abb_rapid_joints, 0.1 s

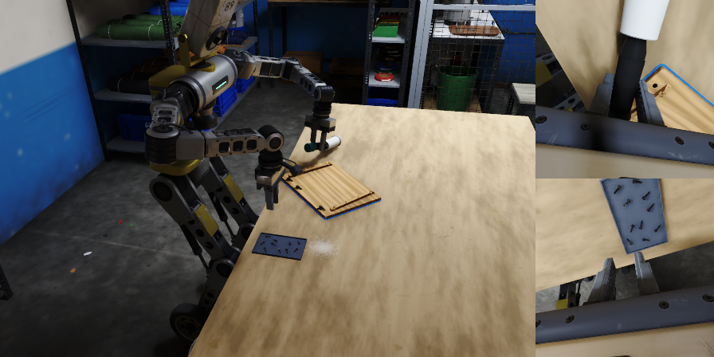R joints 100 65 -107 113 -89 81 -132, 399 -289 131, 0 0 -100, -1 -100 0, 26. L joints 58 59 -70 110 82 -83 -59, 388 232 62, -6 -16 -98, 95 -30 -1, 29. Torso joints 372. Base. Camera 822 -1346 888, -33 80 -51, 93 36 -4
T_ROB_R: MoveAbsJ [99.9,65.2,-107.0,113.1,-89.1,81.1,-132.3], vmax, fine, tool0;
T_ROB_R: g_MoveTo 26.2;
T_ROB_L: MoveAbsJ [58.2,59.4,-70.1,110.3,81.5,-83.3,-59.5], vmax, fine, tool0;
T_ROB_L: g_MoveTo 29.5;
Set_torso [372.0];
Set_base [0.0,0.0,0.0];

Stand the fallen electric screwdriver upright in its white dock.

T_ROB_R: MoveAbsJ [99.9,65.1,-107.0,113.0,-89.1,81.1,-132.2], vmax, fine, tool0;
T_ROB_L: MoveAbsJ [58.4,62.1,-66.7,106.7,89.7,-82.5,-65.7], vmax, fine, tool0;
T_ROB_L: g_MoveTo 19.5;
Set_base [0.0,0.2,0.0];
